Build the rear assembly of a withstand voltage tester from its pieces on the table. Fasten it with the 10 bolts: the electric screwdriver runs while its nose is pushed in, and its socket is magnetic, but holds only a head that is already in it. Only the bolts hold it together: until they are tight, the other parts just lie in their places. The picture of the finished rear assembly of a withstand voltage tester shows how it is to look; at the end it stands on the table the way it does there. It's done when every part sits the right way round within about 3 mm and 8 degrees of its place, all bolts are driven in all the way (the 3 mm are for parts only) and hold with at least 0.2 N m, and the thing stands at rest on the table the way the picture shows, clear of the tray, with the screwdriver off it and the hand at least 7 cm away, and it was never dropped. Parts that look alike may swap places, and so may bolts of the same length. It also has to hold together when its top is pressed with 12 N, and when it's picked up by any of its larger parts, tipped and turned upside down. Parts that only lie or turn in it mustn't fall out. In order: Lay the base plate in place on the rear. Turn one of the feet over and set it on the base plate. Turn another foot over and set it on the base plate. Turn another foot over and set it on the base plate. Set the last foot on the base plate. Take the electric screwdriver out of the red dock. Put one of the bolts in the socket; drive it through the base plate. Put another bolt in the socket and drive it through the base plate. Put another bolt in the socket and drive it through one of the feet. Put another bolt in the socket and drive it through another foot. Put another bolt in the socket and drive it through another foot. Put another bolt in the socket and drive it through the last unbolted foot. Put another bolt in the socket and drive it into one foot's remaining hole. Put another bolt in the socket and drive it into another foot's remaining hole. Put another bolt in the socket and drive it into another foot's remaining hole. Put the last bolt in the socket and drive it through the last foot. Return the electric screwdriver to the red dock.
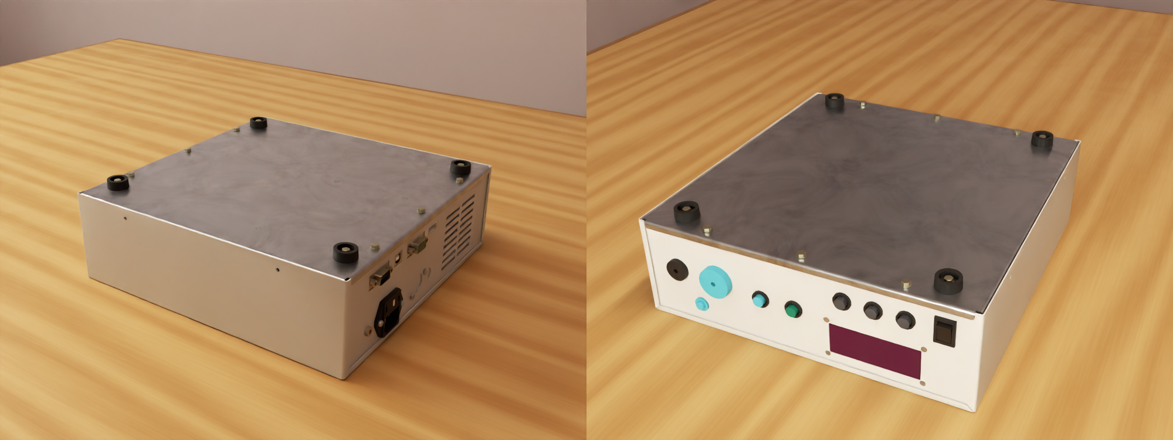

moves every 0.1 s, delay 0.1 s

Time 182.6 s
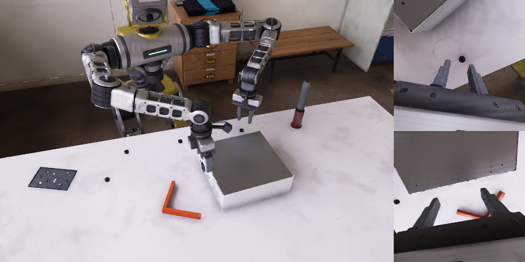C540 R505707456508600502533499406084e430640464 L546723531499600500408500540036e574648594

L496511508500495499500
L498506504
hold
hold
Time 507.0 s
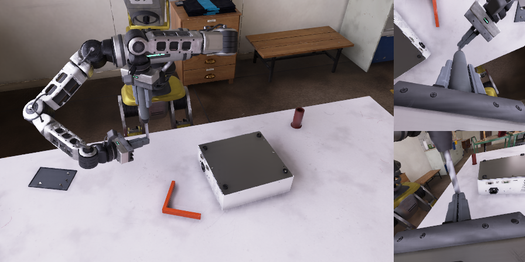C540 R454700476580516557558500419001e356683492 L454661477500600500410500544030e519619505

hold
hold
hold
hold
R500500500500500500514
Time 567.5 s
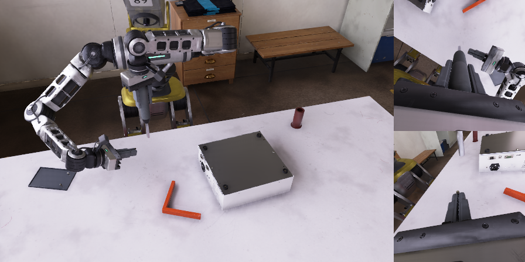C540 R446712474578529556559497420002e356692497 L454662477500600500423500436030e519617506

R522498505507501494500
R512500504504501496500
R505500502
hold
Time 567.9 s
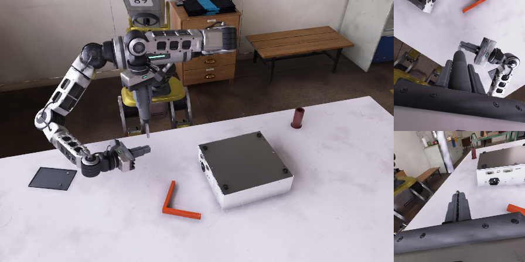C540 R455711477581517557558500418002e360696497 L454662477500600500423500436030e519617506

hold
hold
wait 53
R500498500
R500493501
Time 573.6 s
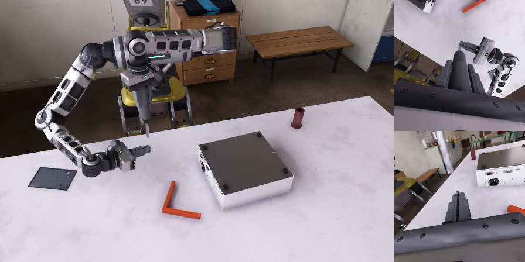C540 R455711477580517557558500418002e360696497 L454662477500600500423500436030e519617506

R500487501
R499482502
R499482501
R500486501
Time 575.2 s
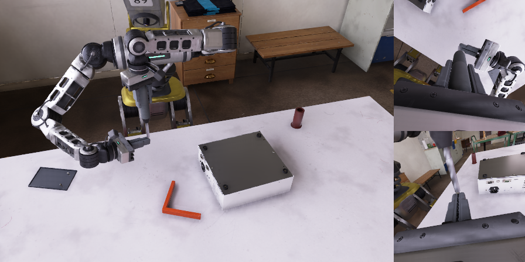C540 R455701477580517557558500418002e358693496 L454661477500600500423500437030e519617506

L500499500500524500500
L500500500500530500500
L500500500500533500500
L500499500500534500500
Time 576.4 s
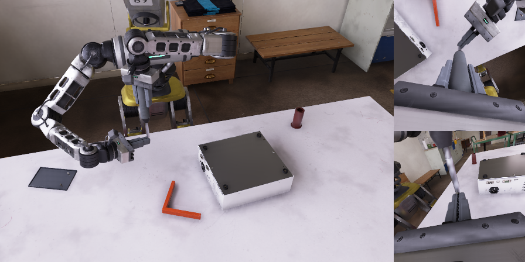C540 R455701477580517557558500418002e358693496 L454661477500600500410500544030e519621505

hold
L500499500
L500499500
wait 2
R501500499
hold
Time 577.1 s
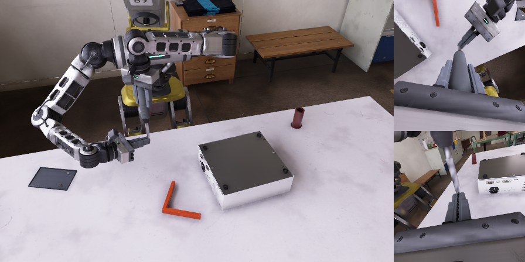C540 R455701477580517557558500418002e359693496 L454661477500600500410500544030e519621504

R501500499
R501500499
R501500499
hold
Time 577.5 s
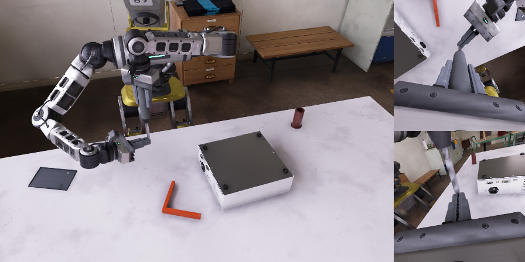C540 R455701477580517557558500418002e359693495 L454661477501600500410500544030e519620504

hold
R499500501
hold
R499500501
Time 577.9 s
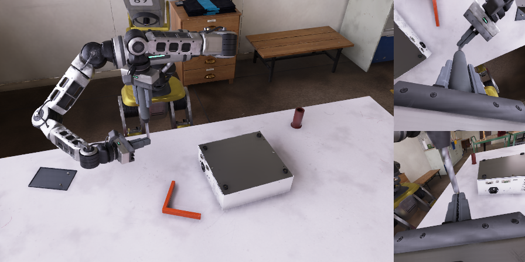C540 R455701477580517557558500418002e359693496 L454661477500600500410500544030e519621504

hold
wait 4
L500499500500497500500
L500500500500488500500
L500500500500479500500
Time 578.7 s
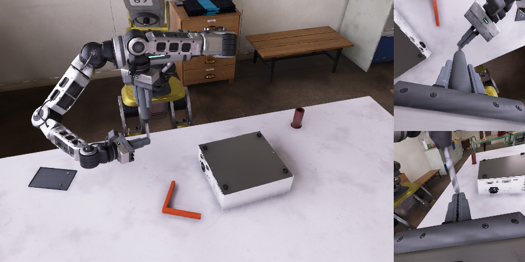C540 R455701477580517557558500418002e359693496 L454661477500600501408500540030e519620505

L500500501500472500500
L500500501500468500500
R500499500 L500499501500467500500
L500499501500466500500
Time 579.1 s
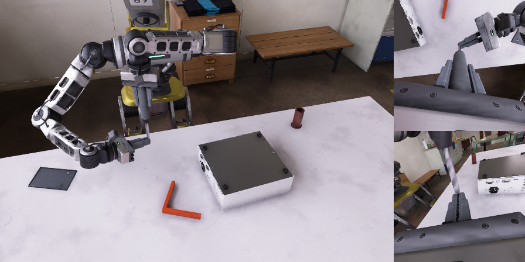C540 R455701477580517557558500418002e359693496 L454661477500600500400500497030e520618506

L500499501500466500500
L500499500501467500500
L500499500501471500500
L499499500500477499500
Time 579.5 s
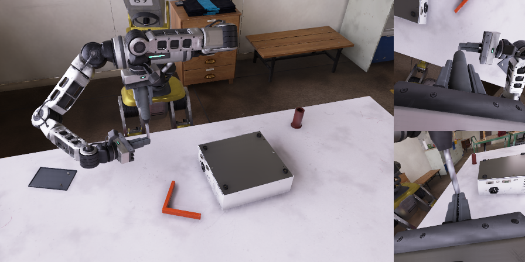C540 R455701477580517557558500418001e359693496 L454661477500600500417500445030e519615507

L499499501500487500500
hold
hold
hold
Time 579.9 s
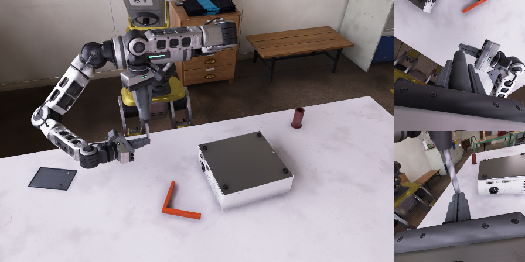C540 R455701477580517557558500418001e359693496 L454661477500600500424500435030e519614508

hold
hold
hold
R500501500500500500514
R500501500500500500508
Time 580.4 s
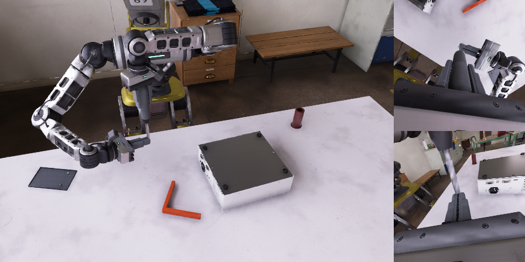C540 R455701477580517557558500418013e359693496 L454661477500600500424500436030e519614508

hold
hold
hold
hold
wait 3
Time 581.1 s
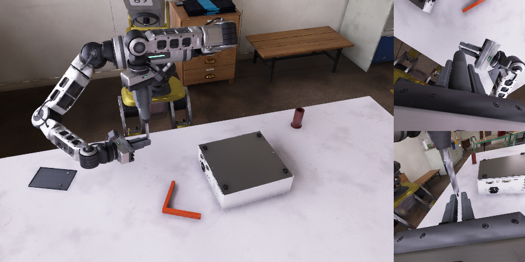C540 R455701477580517557558500418009e359693496 L454661477500600500424500436030e519614508

hold
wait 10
R499500499 L500498500
R496500497
R489500494497499501500 L503497500
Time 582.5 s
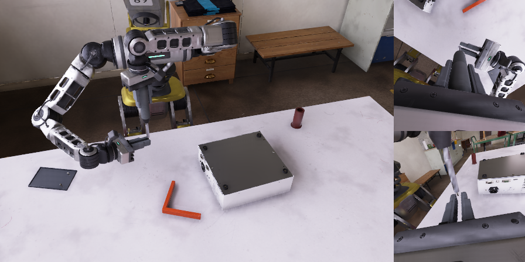C540 R453701476580517557558500419009e359693496 L454661477500600500424500436030e519614508

R483502492494498502507 L506495499500501500500
R475503490488497503500 L515494498500503500500
R466504489483496504500 L526494497500504500500
R460505487477494505500 L539495496500505500500
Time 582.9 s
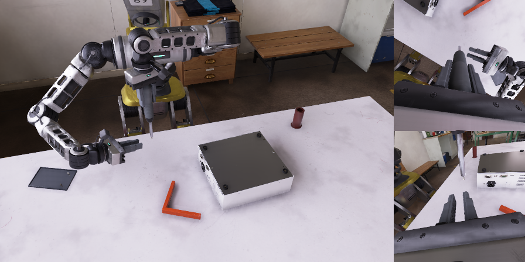C540 R441703471576533556562486423016e354688496 L463659476500600500421500439030e525614509

R457506486473492507500 L547497494500506500500
R454505485472490508500 L550499493500507500500
R452505484473488508500 L550500493500508499500
R450504484473486509500 L550500492500508499500
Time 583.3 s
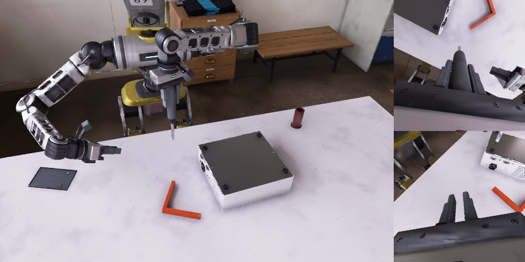C540 R420705464563563546576464445016e346679498 L485659473500600500414500449030e541617514

R448503484472484510500 L550500491500507500500
R449506485474483511500 L550499492500507500500
R452508485477482512500 L550498494500507500500e525506518
R457514485479481513500e491486507 L551498493500507500500
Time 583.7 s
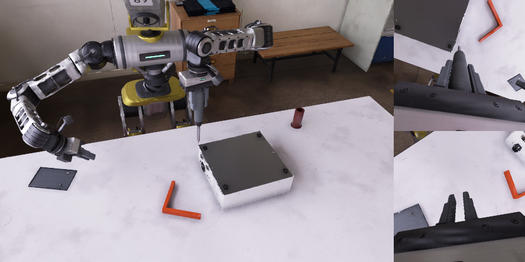C540 R401707458543584533590462478016e340671501 L505659470500600500410500457030e553621521

R461520487480481513500 L552498492500508500500
R463527489481480514500 L552499493500508499500
R466533490483480515500 L552500495500508499500e515502517
R469532490485481514500 L552501494500508500500
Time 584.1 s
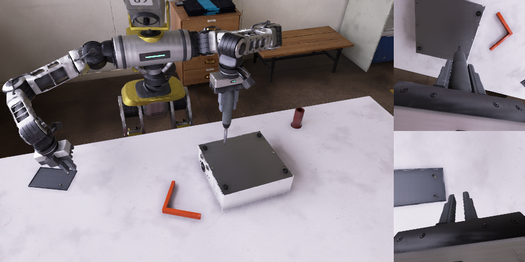C540 R383721452514598513597484519016e337667505 L531659467500600500405500470030e561624528

R473528490486483513500 L552500493499507500500
R481521492489487510500 L550503493500507500500
R488513496494492506500 L549506493500508500500e506505506
R494506498497496503500 L549510493500508500500
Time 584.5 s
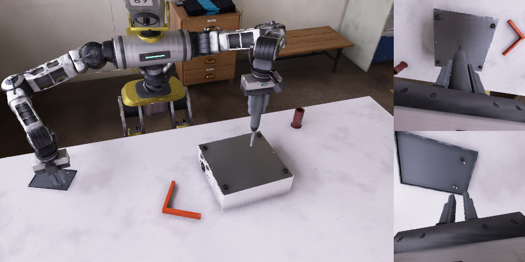C540 R375729449500600501593499536016e335667508 L554661464499600500402499481030e565627532

L549512492499507499500
L545514493499507499500
L539513494500506500500
L528509495500505500500
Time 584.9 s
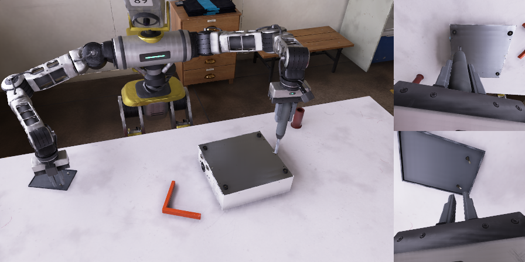C540 R375729449500600500593500537016e335667508 L573668462499600500400499490030e566630532

L517506496
L508503498500501499500
hold
hold
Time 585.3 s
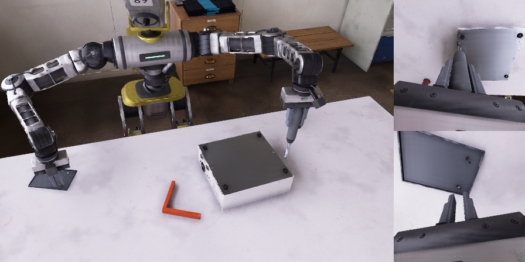C540 R375729449500600500593500537016e335667508 L576669461500600500400500492030e566631530

hold
hold
hold
hold
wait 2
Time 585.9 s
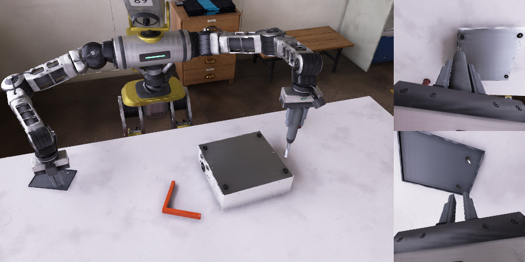C540 R375729449500600500593500537016e335667508 L576669461500600500400500492030e566631530

hold
hold
hold
hold
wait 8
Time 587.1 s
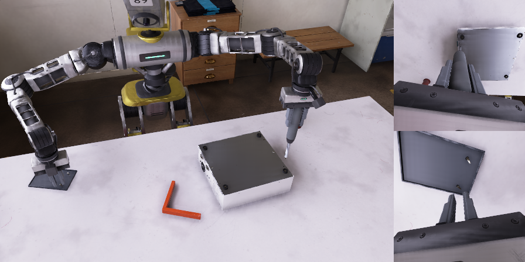C540 R375729449500600500593500537016e335667508 L576669461500600500400500492030e566631530

hold
R500501501
R499503504500502499500 L500505499
R498505508500504499500 L499511498
R497507510500506500500 L499516498
R497509511500506500500 L500517498
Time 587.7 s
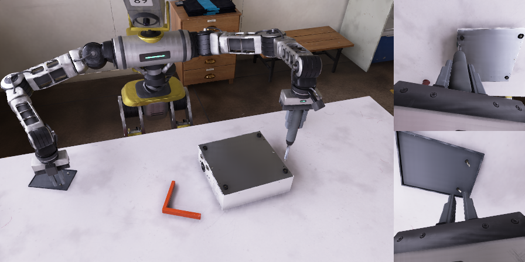C540 R375730451501600500594499533016e334665510 L575672460500600500400500492030e566633530

R498510508 L500512499
R499510504500501500500 L499507500
R499507501500501500500 L499503500
R499504500 L500502499
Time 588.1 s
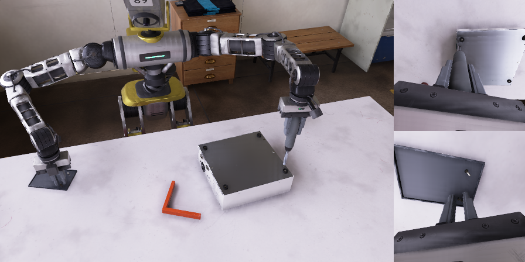C540 R374735454501600500596499528016e333665511 L575678460500600500400500492030e567635531

hold
hold
hold
R500501500500500500484
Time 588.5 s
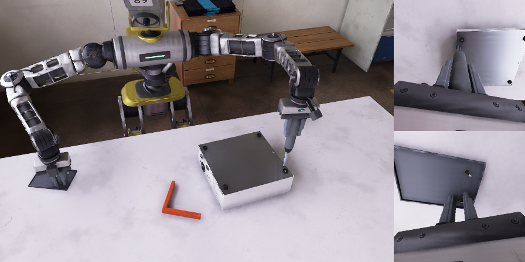C540 R374735454501600500596499528016e333665511 L575678460500600500400500492030e567635530

hold
hold
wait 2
L500499500499501500500
R500500500
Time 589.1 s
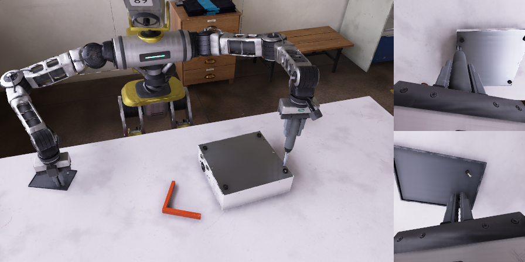C540 R374735454500600500596500528006e333665511 L575678460500600500400500492030e567635530

hold
R500497500
R500494501
R498494505
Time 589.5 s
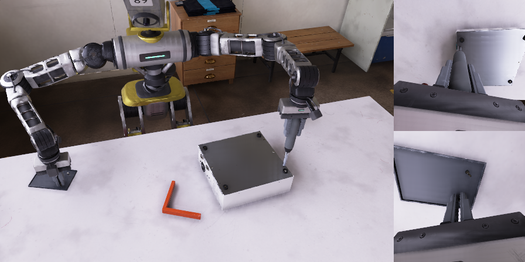C540 R374734454501600500596499528006e333664512 L575678460500600500400500493030e567635530

R497497510
R496501510
R497505506
R499506502500500500514
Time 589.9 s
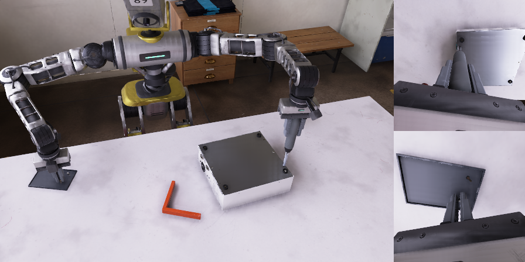C540 R372734458501600500596499528006e331661514 L575678460500600500400500493030e567635530

R499504501500500500505
hold
hold
R500500500
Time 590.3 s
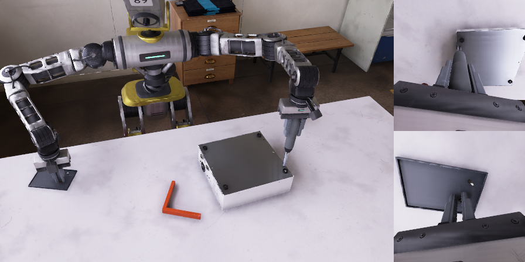C540 R372735458501600500596499528011e331661514 L575678460500600500400500493030e567635530

R500499500
R500496499
R500491498
R501490496
R503490492
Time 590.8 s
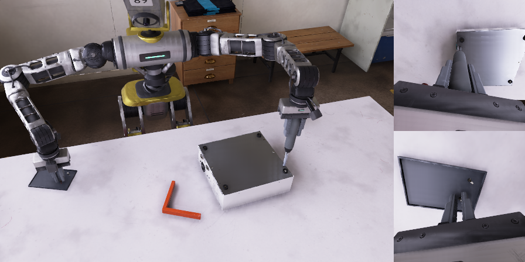C540 R372733457500600500596500528011e331661514 L575678460500600500400500493030e567635530

R503492491
R503495492
R502497494
hold
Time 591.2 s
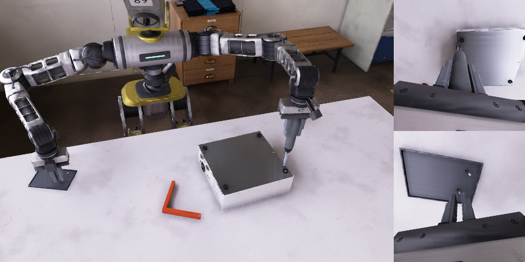C540 R374730454501600500596499528011e333663512 L575678460500600500400500493030e567635530

hold
hold
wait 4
L500501500
L500505500
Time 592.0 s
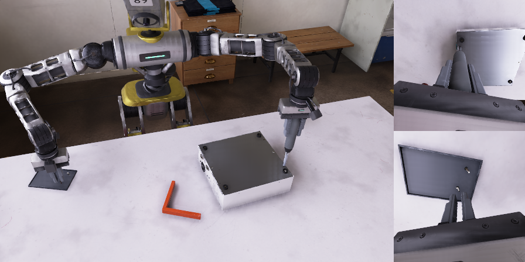C540 R374730453501600500596499528011e333663512 L575678460500600500400500493030e567636531

L500505500
R500500500 L500506499
L500506499
L500506500
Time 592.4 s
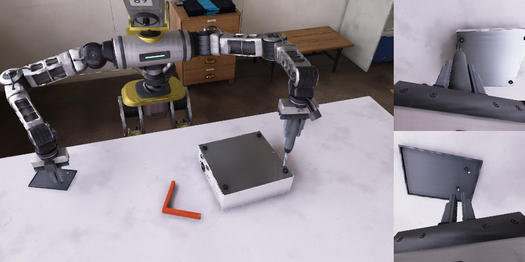C540 R374730453501600500596499528011e333663512 L575679460500600500400500493030e567636531

L500507500
hold
L501507499
hold
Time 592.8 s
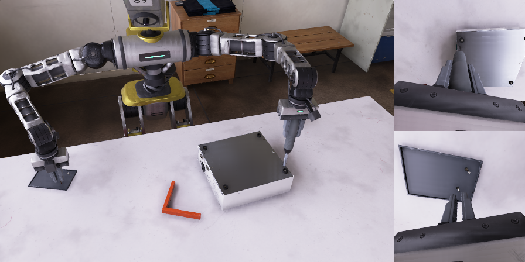C540 R374730453501600500596499528011e333663512 L575680460501600500400501493030e568636531

L500507499
hold
hold
hold
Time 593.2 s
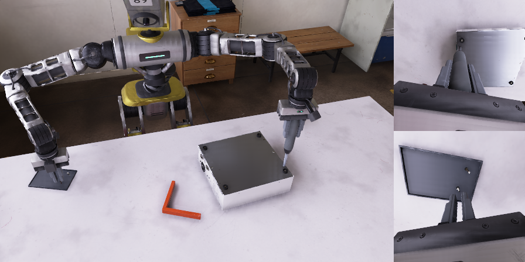C540 R374730453501600500596499528011e333663512 L575680460501600500400501493030e567636531

L501507499
hold
L500507499
hold
